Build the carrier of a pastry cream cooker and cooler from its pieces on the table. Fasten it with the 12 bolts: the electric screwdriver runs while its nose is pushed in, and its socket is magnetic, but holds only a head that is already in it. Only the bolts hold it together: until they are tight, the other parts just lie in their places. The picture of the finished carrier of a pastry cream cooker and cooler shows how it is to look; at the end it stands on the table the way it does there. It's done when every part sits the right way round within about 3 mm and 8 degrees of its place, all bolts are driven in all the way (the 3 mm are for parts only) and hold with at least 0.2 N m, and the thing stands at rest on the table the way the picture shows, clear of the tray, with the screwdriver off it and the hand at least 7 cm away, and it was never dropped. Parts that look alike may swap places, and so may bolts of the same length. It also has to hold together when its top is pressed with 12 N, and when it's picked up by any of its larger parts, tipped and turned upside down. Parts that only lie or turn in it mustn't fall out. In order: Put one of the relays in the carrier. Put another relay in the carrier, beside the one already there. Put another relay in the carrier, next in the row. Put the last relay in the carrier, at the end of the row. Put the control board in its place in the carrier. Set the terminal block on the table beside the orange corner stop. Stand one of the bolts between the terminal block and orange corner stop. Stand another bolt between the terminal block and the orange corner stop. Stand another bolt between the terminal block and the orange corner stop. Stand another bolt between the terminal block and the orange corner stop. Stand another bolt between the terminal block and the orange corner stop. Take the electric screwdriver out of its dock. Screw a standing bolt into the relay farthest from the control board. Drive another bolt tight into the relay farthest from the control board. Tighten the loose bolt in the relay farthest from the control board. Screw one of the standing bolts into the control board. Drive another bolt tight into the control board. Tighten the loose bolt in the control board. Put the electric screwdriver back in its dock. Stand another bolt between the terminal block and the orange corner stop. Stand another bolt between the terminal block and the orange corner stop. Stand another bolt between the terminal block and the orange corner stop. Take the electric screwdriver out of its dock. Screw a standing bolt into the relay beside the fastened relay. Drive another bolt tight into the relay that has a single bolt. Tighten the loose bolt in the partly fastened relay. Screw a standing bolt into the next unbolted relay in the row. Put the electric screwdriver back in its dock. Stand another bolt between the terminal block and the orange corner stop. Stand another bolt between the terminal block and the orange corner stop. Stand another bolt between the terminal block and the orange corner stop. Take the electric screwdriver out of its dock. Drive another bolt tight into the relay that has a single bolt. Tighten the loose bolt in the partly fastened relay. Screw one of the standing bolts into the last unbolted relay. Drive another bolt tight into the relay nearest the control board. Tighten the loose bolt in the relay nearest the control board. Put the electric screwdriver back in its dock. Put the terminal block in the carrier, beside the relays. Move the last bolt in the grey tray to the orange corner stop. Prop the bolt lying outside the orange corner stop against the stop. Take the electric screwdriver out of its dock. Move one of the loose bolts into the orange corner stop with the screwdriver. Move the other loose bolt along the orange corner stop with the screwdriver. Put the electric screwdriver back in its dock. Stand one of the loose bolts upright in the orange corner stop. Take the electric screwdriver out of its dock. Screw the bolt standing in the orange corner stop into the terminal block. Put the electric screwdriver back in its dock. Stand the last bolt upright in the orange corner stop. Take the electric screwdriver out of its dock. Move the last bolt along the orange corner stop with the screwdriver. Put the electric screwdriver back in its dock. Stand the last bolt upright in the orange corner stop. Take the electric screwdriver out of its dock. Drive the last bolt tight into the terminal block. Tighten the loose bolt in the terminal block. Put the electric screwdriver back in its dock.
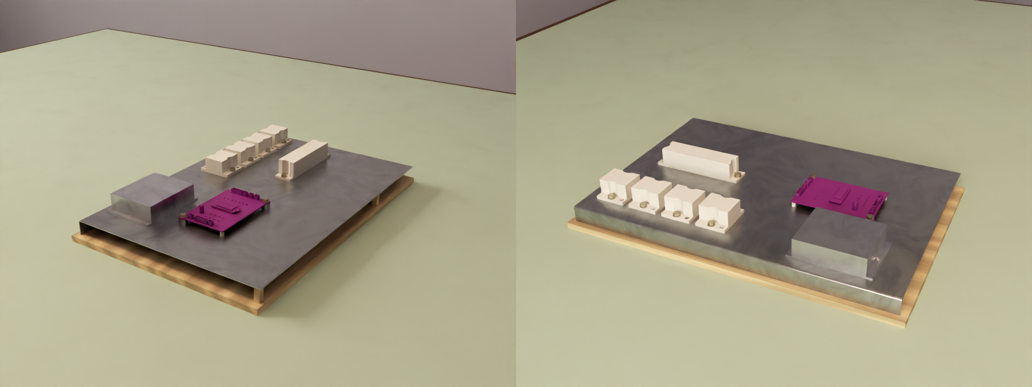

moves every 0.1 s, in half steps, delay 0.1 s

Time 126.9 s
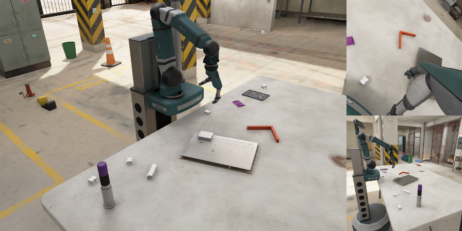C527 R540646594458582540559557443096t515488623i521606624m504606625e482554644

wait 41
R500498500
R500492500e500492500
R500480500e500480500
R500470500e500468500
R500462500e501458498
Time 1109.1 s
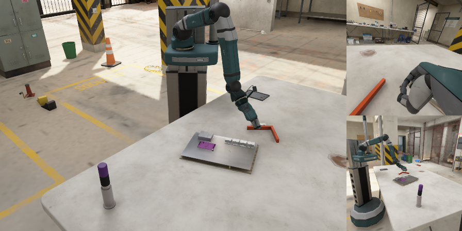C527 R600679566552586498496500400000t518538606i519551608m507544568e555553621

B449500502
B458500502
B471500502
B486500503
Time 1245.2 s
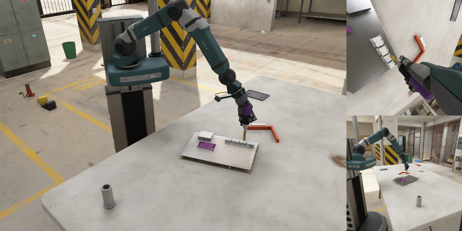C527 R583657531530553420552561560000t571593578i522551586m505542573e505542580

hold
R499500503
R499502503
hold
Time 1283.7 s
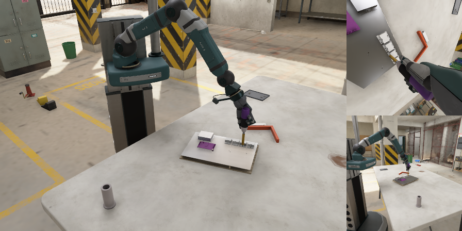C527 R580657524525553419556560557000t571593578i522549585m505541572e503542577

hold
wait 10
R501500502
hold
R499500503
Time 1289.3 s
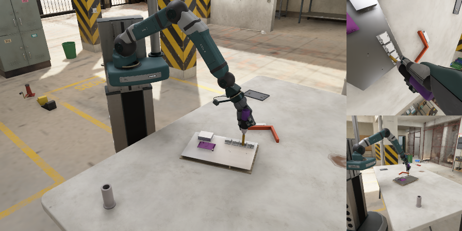C527 R580659524525554419556560557000t571593578i522548585m505541572e504544577

hold
hold
hold
hold
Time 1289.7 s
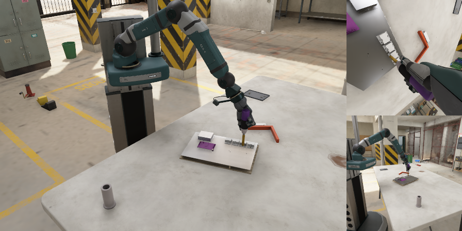C527 R580659524525554419556560557000t571593578i522548585m505541572e504544577

hold
hold
hold
hold
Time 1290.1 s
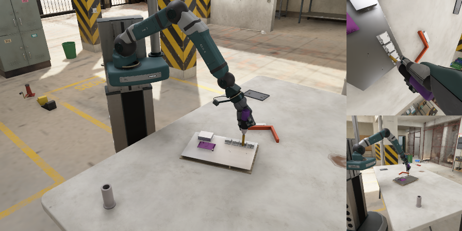C527 R580659524525554419556560557000t571593578i522548585m505541572e504544577

hold
hold
R496508497
hold
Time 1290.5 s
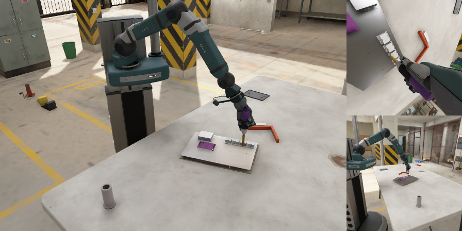C527 R580659524525554419556560557000t571593578i522548585m505541572e504544577

hold
hold
R496508497
hold
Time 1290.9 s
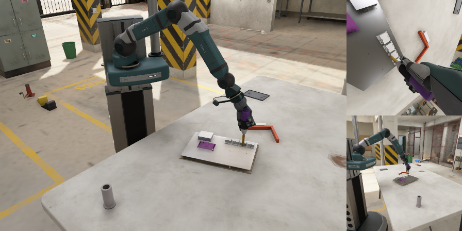C527 R580659524525554419556560557000t571593578i522548585m505541572e504544577

hold
hold
hold
hold
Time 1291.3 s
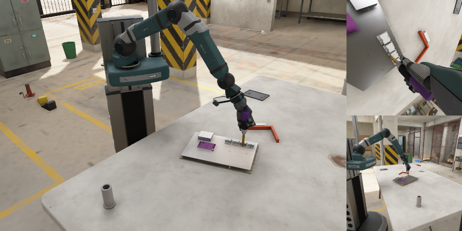C527 R580660524525554419556560557000t571593578i522548585m505541572e504544577

hold
hold
Rm501501493
hold
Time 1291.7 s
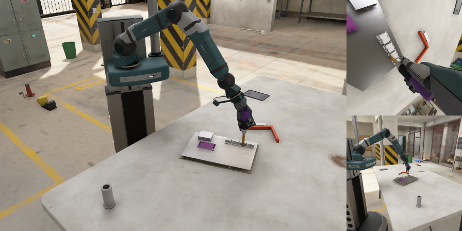C527 R580660524525553419556560557000t571593578i522548585m505541572e504544577

hold
Ri500498494
hold
hold
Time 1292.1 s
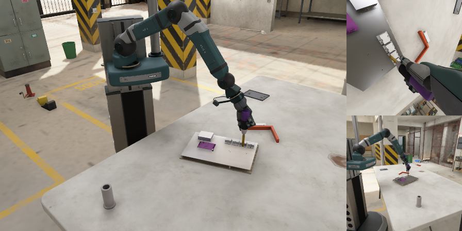C527 R580660524525553419556560557000t571593578i522548585m505540572e504544577

hold
hold
hold
hold
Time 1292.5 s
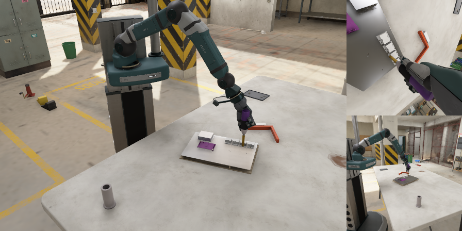C527 R580660524525554419556560557000t571593578i522548585m505540572e504544577

hold
hold
hold
hold
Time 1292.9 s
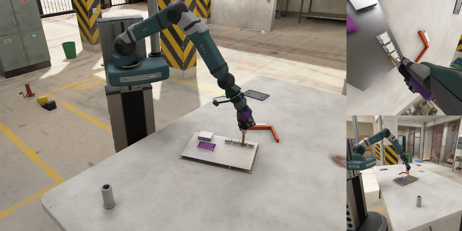C527 R580660524525554419556560557000t571593578i522548585m505540572e504544577

hold
hold
R497502499
R499496503
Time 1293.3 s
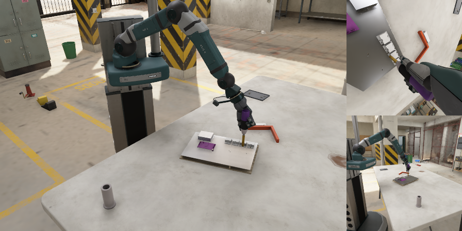C527 R580659524525554419556560557000t571593578i522548585m505540572e504544577

R499488503500498500500
R499482503
R499472503
R497470504
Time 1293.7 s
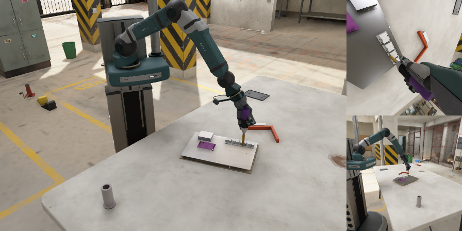C527 R580656524526553419556560557000t571593578i522548585m505540572e503542577

R498476501
R502480499
R500488500
hold
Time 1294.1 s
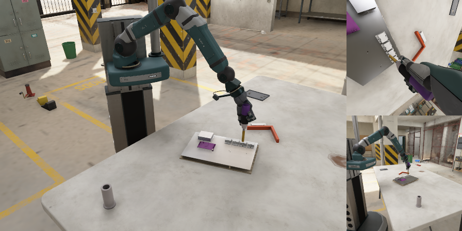C527 R580652524526553419556560557000t571593578i522548585m505540572e501539578

R498496501
hold
R501498502
hold
hold
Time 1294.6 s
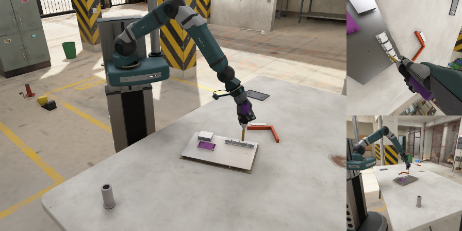C527 R580652524525553419556560557000t571593578i522548585m505540572e501539578

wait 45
R501498506
R510500524502498499500
R517504543502494499500
R516512539
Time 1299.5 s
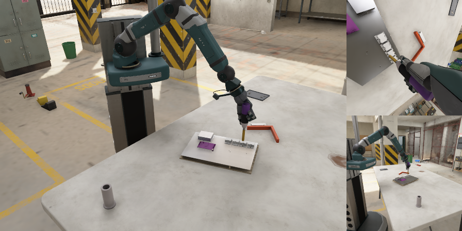C527 R581652527527553420555560558000t571593578i522548585m505540572e502539580

R511516526502498499500
R506512512
hold
hold
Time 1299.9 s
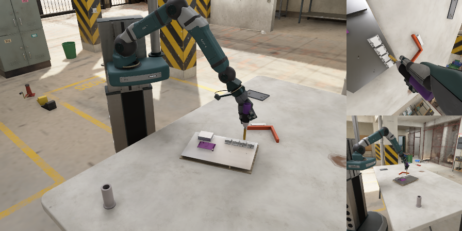C527 R583655531529553420555559559000t571593578i522548585m505540572e504541581

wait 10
R501498502
hold
hold
hold
R501502502
R501504502
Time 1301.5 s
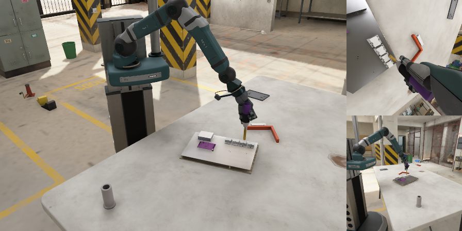C527 R584655531529553420555559559000t571593578i522548585m505540572e504541581

R501506502
R501506502
R499504503
hold
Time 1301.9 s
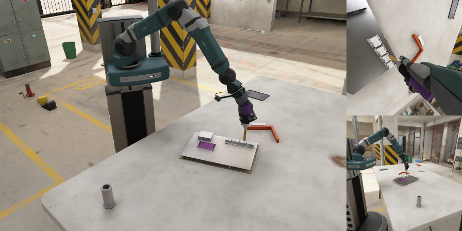C527 R584657531529554420554559559000t571593578i522548585m505540572e505542580

R501500502
R501500502
hold
R499500503
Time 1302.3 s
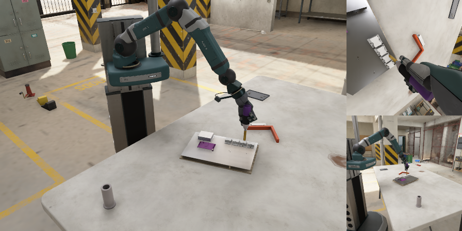C527 R584657531529553420555559559000t571593578i522548585m505540572e505542580

R501502502
R501502502
R501502502
R500502500
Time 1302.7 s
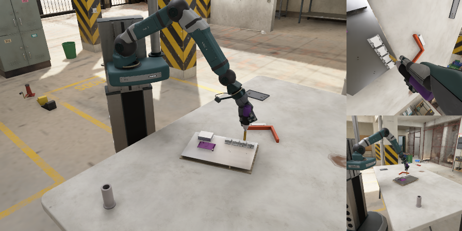C527 R584658531529553420555559559000t571593578i522548585m505540572e505543580

R500506500
R499508498
R499510498
R497512499
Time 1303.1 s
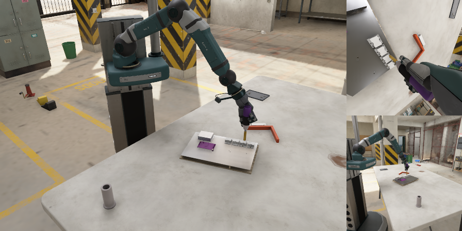C527 R584658531528554421554559559000t571593578i522548585m505540572e505543580

hold
hold
hold
hold
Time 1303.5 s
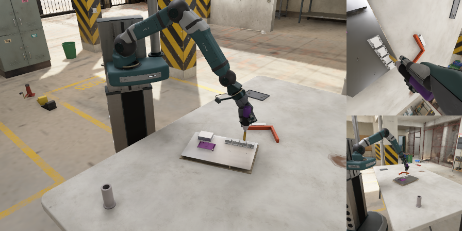C527 R584659531528554421554559560000t571593578i522548585m505540572e506544580

hold
hold
hold
hold
